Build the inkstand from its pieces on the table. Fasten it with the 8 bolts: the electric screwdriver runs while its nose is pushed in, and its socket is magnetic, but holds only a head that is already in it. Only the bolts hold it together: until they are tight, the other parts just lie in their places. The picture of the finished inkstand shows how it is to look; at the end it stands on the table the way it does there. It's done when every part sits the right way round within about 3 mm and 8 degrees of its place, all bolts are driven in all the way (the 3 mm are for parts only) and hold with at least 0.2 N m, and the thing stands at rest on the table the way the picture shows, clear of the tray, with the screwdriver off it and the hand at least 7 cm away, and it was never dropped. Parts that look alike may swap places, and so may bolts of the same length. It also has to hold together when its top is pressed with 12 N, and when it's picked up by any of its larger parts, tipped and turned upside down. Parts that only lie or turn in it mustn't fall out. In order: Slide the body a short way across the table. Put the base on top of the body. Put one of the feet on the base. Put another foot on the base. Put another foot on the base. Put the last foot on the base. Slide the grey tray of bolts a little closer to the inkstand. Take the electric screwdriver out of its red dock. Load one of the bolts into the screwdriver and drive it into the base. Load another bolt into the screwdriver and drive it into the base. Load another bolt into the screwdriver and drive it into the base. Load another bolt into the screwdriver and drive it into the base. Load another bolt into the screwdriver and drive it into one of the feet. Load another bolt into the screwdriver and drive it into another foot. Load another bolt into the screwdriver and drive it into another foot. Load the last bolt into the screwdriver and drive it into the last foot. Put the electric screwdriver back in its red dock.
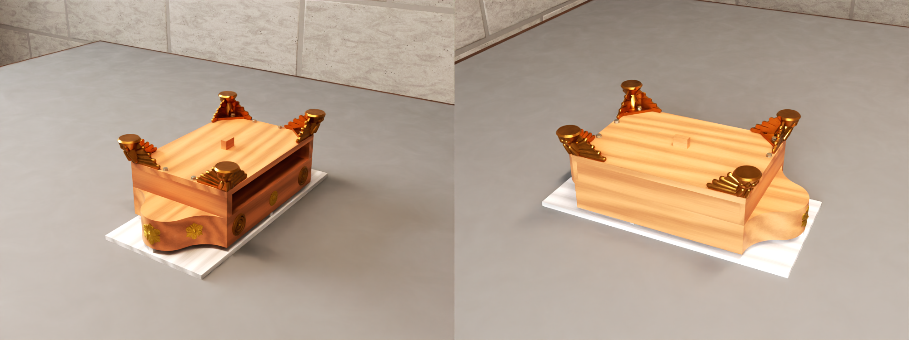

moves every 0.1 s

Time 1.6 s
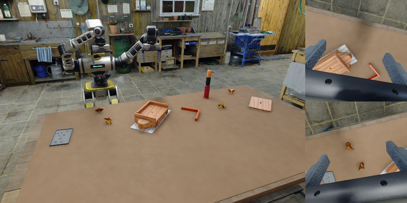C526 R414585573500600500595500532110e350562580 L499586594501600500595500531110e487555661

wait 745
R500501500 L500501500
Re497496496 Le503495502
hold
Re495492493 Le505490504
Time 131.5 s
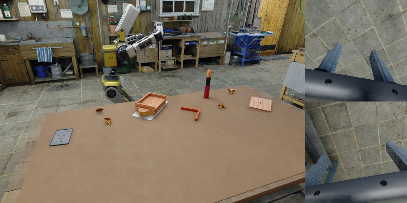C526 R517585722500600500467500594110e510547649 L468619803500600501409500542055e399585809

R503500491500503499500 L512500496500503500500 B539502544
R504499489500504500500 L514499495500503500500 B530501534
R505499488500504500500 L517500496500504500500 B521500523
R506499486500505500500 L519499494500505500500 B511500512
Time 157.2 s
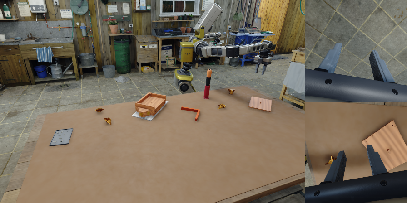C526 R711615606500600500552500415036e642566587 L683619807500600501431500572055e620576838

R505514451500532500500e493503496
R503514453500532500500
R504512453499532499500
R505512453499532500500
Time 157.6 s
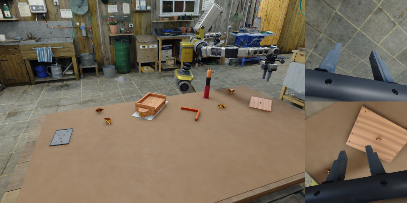C526 R713620585500600500506500400036e640568586 L683619807500600501431500572055e620576838

R506511454499532500500
R505512456499532500500
R504512460500529499500
R505510465500524499500
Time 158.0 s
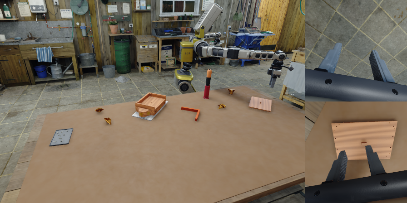C526 R714626567500600501462501408036e645570588 L683619807500600501431500572055e620576838

R504508475499517500500
R503506485499511500500
R502503493499506500500
hold
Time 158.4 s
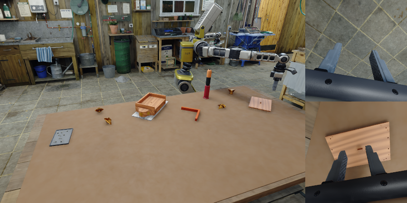C526 R715628561500600500448500414036e650572591 L683619807500600501431500572055e620576838

hold
hold
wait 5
R500500499
hold
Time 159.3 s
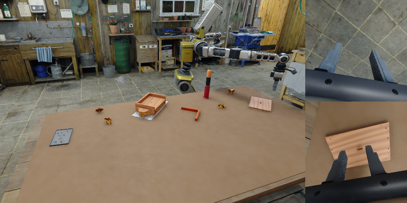C526 R715628561500600499448500414036e650572591 L683619807500600501431500572055e620576838

hold
hold
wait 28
R498503502
R496509503500500500503
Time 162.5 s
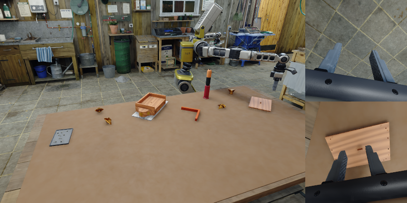C526 R715628561500600499448500414036e649572591 L683619807500600501431500572055e620576838

R492517505
R488524508501500500495
R485529509
R485531509
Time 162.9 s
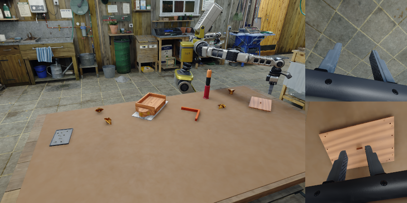C526 R711638564500600500448500414034e643575587 L683619807500600501431500572055e620576838

R485531509
R485529508500500500497
R488526506
R492523504
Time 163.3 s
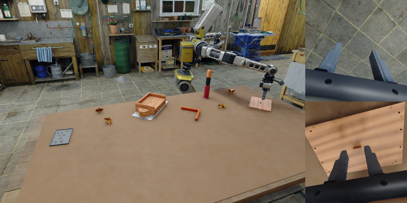C526 R705650567500600500448500414032e636578584 L683619807500600501431500572055e620576838

R495519502
R497515501500500500497
R499511500
R501507500
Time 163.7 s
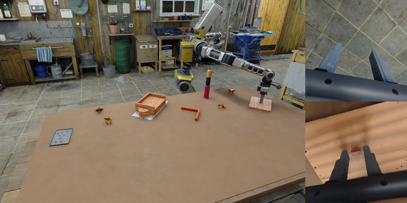C526 R703657568500600500448500414029e636580584 L683619807500600501431500572055e620576838

R501504501
hold
R500500500
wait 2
R500500500500500500471
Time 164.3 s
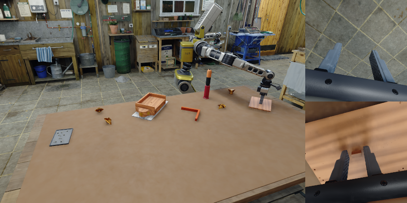C526 R703658568500600500448500414029e637581584 L683619807500600501431500572055e620576838

hold
hold
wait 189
R500498500
R500496501e499495499
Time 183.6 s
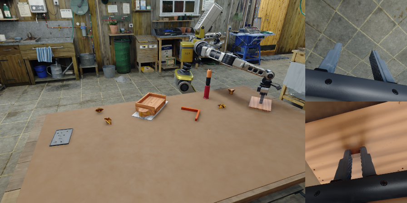C526 R703658568500600500448500414017e637580584 L683619807500600501431500572055e620576838

R499490501
R499484502500499500500
R499477506500497500500
R501472513500493500500
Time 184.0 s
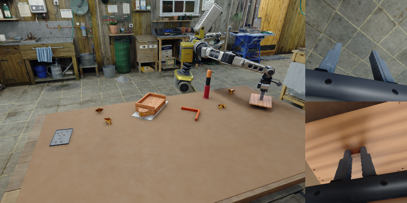C526 R703650570500600500451500413017e635578583 L683619807500600501431500572055e620576838

R502468521500489500500
R502466528500485500500
R501466533500483500500
R502466536501481500500
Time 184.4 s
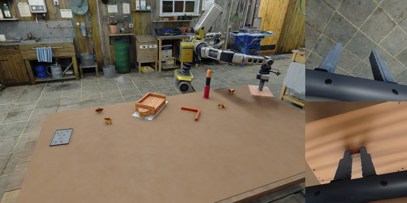C526 R704636583501600499473499404017e632575582 L683619807500600501431500572055e620576838

R502466538501479500500
R503465539500478501500
R502465539500479501500
R501466538500479500500e509486505
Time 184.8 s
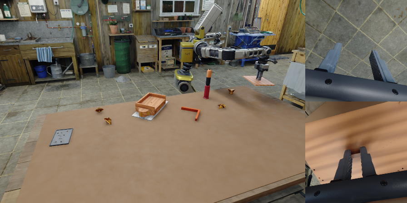C526 R705621599500600500504500400017e634571583 L683619807500600501431499572055e620576838

R501466538501479500500
R501465538501479500500
R501466538500479500500
R500467536500479500500
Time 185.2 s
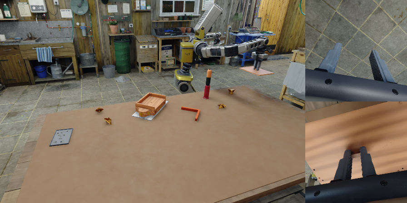C526 R705608614501600500532500405017e639565586 L683619807500600501431500572055e620577838

R500468535500479501500
R501467535500480500500
R501469534500481500500
R501474529501484500500
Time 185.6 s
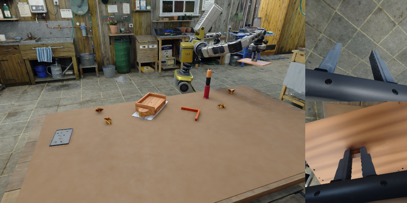C526 R705593630500600500561499421017e646559592 L683619807500600501431500572055e620577838

R501481522501488500500
R501486516500492500500
R500491510500495500500
hold
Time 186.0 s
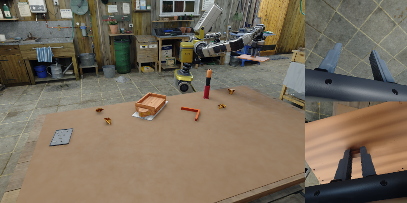C526 R706588636500600500569500428017e650555596 L683619807500600501431500572055e620577838

hold
hold
hold
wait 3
R501500501 L499500501 B493500504
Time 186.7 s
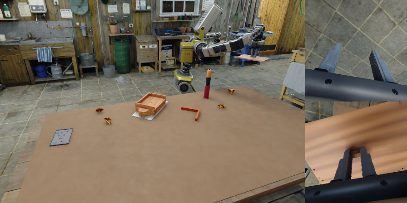C526 R706587636500600500570500428017e650555595 L683619807500600501431500572055e620577838

R503500504500499500500 L496500503500499500500 B478500511
R503498509500497500500 L491499507500498500500 B462499519
R503497513499497499500 L488499509500497499500 B453499524
R504499511499498499500 L490499507500497499500 B453499524
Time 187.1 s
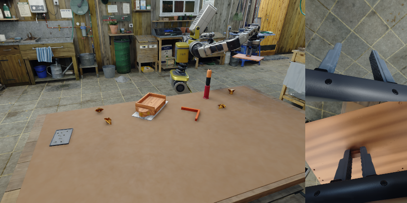C526 R699587643500600500574500433017e645555601 L666619812500600501427499568055e596579839

R504500505500499500500 L496500504 B461499520
R500500497 L503500499500501500500 B477500512
R497501490501502500500 L510500493500503501500 B491500502
R495501485500504501500 L516501490500504501500 B493500490
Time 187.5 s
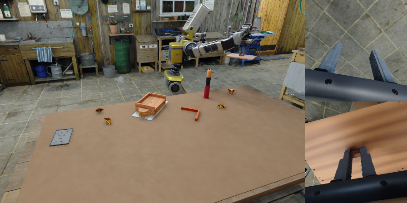C526 R687587649501600500577499437017e636555602 L646619816500600500423500564055e580578839

R491500481500505501500e487500487 L517501487500504501500 B484500478
R486498479500505500500 L516499485500505500500 B472501467
R485498479500505499500 L516499484500505499500 B461502457
R486500480500505500500 L516500484500505499500 B452502447
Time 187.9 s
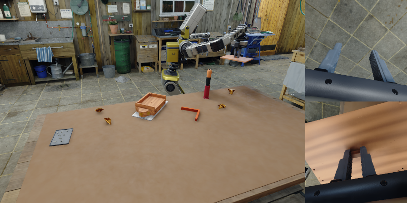C526 R670587633500600500568500427017e609556591 L652619804500600500433499574055e590573837

R486499482500505500500 L514499484500505500500 B445503438
R486499484500504500500 L511499484500504500500 B440504432
R488499488500503500500 L509500486500503499500 B436504427
R490498491500503500500 L506500489500503499500 B433504424
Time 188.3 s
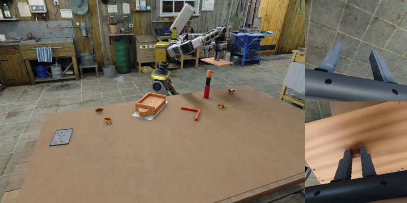C526 R616588608500600500544500410017e553559585 L648619778500600501456499590055e597570828

R492499493 L504499491 B432505423
R495499497499501500500 L502500495500501500500 B433505423
R499499501 B435505426
R503500502 L500500503 B439504430
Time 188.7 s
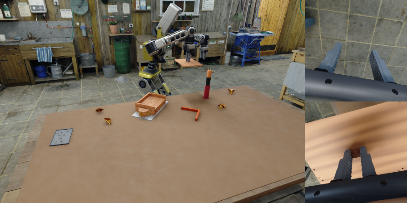C526 R560587601501600500520499402017e494559594 L633619758500600501480499598055e597569819

R506500504500499500500 L499500507499499500500 B444503437
R511500505500497500500 L499500511499498500500 B451503444
R515499506500497501500 L499501514500497500500 B459502453
R518499506500496501500 L499501518500496500500 B469501463
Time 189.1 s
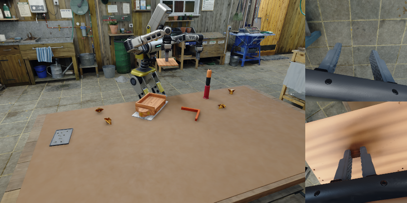C526 R524587608500600500506500400017e457558610 L619619752500600500495500600055e591571818

R520500506500496500500 L499501520500495500500 B479500475
R522501506500495500500 L499500522500495500500 B489500487
R523500507500495500500 L498501522500495500500 B499500493
R517500505 L498501516 B510500488
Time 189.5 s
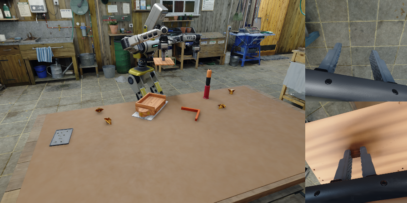C526 R522587612500600499508499400017e454556615 L614619758501600500493500600055e585574823

R504500500 L501500502 B521500475
R489501495501503500500 L503500487501503501500 B532499460
R479501494501505500500 L503500477501505501500 B541498448
R477500495500505500500 L502500475500505500500 B549497439
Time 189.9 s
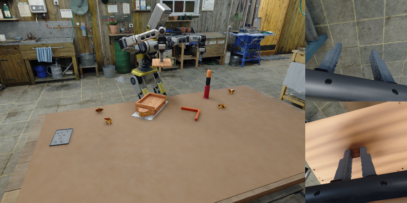C526 R515588600500600500494500400017e448557611 L626619732500600500506500600055e606573800

R480499497500504500500 L501500479500505499500 B554496432
R484500499500504500500 L501500483500504500500 B558496427
R487500500500503500500 L499500486500503500500 B560496425
R491500501500502500500 L499500492500502500500 B560496425
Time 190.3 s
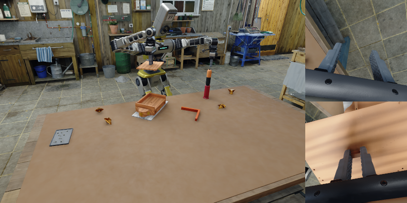C526 R495588580501600499467500405017e433559607 L637619677500600500533500594055e636571749

L499500497 B557496428
R501499500 L500500502 B553496434
R507499499500498500500 L501500507500498500500 B546497442
R512499497500497500500e509493495 L504500512500497500500 B538498452
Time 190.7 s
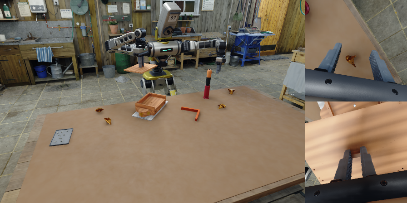C526 R481587566500600499450500413017e425559603 L639619636500600501550499586055e651571702

R515499495500496500500 L506499517499496500500 B528499464
R519499494500495500500 L508499521499495500500 B518500477
R523499493500494500500 L510499523500494500500
R524498493499495500500 L511500523500494500500
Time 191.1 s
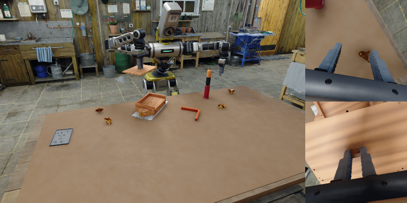C526 R480588557500600500448500415017e427556598 L640619621500600500553500585055e655574692

R519499495499496500500 L509500520500496500500
R511500497500497500500 L505500512500498500500
R504500498 L501500504500499500500
R501499499
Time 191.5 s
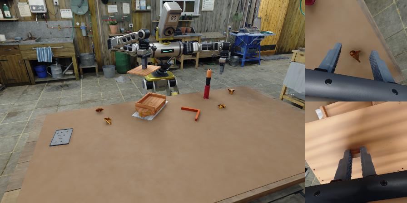C526 R487588555500600500453500412017e431555595 L643619629500600500548500588055e653576699

L500500501
R501500500
hold
hold
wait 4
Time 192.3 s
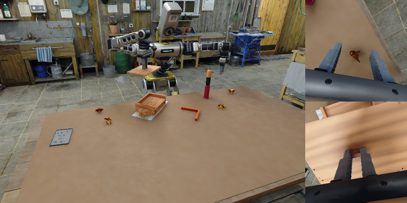C526 R487588555500600500453500412017e432555595 L643619629500600500548500588055e653576699

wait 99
R501503500
R502507499
R505513498
R508519498500499500500
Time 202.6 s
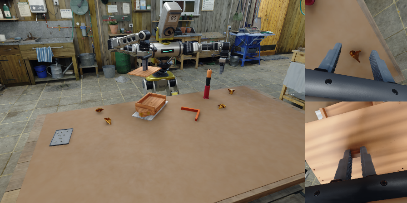C526 R488591555500600500453500412017e432556595 L643619629500600500548500588055e653576699

R510525498
R512529498500499500500
R513532498500498500500
R513534499
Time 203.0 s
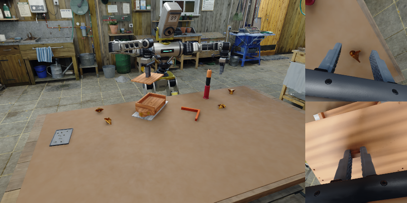C526 R493601554500600500454500411017e434560592 L643619629500600500548500588055e653576699

R511534500500499500500
R509533500500499500500
R507530499
R505528500500499500500e502507497
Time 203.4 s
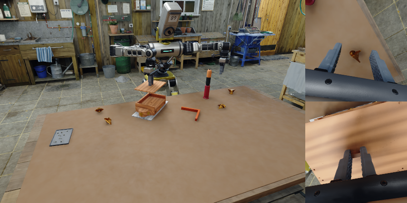C526 R498617553500600500456500410017e435565590 L643619629500600500548500588055e653576699

R503524499
R502521499
R501520499
R500518500
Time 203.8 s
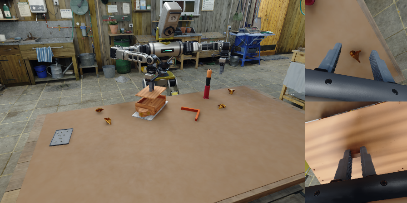C526 R498627553500600500457500410017e436568589 L643619629500600500548500588055e653576699

R500518501
R500518501
R500515500
R500511499
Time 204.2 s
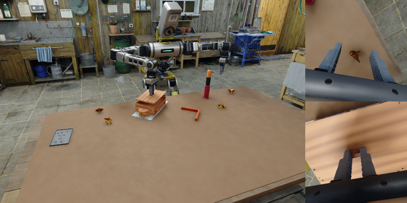C526 R498635553500600500457500410017e436572588 L643619629500600500548500588055e653576699

R500507500
R499505500
hold
hold
